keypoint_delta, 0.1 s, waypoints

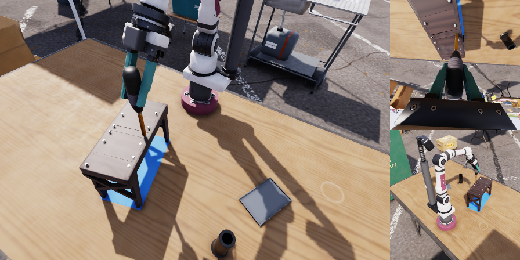R -115 286 332, -26 87 -42, 85 0 -53, 35. Camera 619, 5 76 65, 100 -7 0

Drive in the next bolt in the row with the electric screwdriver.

R500508503528499479470499515
